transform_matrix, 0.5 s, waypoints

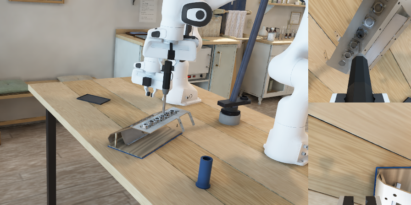R 354 -171 125, 3 1 -100, -41 91 0, 13. L 435 51 305, 0 -2 -100, 84 -54 1, 28. Camera 1229 1118 595, -54 -78 -31, -83 55 8
right matrix: -0.910 -0.414 0.029 0.354 -0.414 0.910 0.015 -0.171 -0.033 0.001 -0.999 0.125; gripper: 0.013
left matrix: 0.541 0.841 -0.003 0.435 0.841 -0.541 -0.016 0.051 -0.015 0.006 -1.000 0.305; gripper: 0.028

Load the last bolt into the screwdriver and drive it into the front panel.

right matrix: -0.904 -0.415 0.102 0.284 -0.412 0.910 0.048 -0.077 -0.113 0.002 -0.994 0.109
left matrix: 0.544 0.839 -0.005 0.469 0.839 -0.544 -0.025 0.119 -0.023 0.009 -1.000 0.350; gripper: 0.000
